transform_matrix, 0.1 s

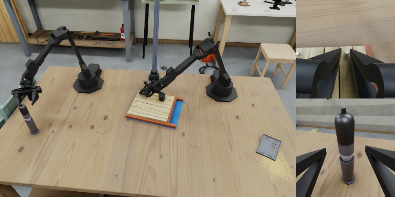R 473 -665 165, 91 33 -26, 34 -94 0, 60. L 163 -75 42, -23 -73 -64, -95 30 1, 13. Camera 1300 84 1005, -74 -7 -66, -10 100 0
right matrix: 0.242 0.342 0.908 0.473 0.088 -0.940 0.330 -0.665 0.966 0.000 -0.258 0.165; gripper: 0.060
left matrix: -0.184 -0.954 -0.235 0.163 -0.610 0.298 -0.734 -0.075 0.771 0.008 -0.637 0.042; gripper: 0.013

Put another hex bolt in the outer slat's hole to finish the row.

left matrix: -0.184 -0.955 -0.235 0.162 -0.610 0.298 -0.734 -0.075 0.771 0.008 -0.637 0.042
